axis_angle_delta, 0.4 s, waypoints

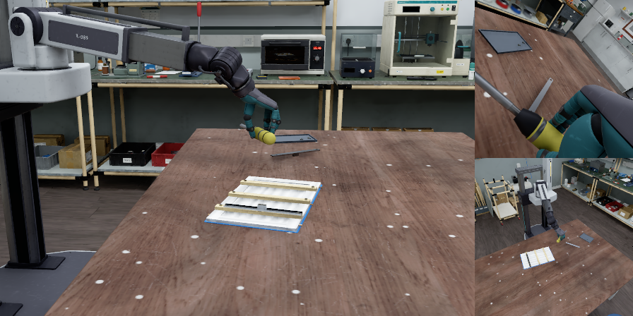R 734 -154 852, 0 1 -100, 87 50 1, 27, tips 15 23 122, 19 66 123, 4 65 123, -13 65 120, -28 61 108. Base. Camera 789 -1597 1165, -8 96 -26, 100 8 0

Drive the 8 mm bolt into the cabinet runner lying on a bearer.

position: -0.1 0.0 0.2; gripper: 1.3; thumb: 0.2 4.0 -1.9; index: 0.0 -2.4 -0.7; middle: 0.1 -1.2 -0.5; ring: 0.1 -0.6 -0.2; little: 0.0 0.0 0.0
base: 4.1 -0.4 0.0
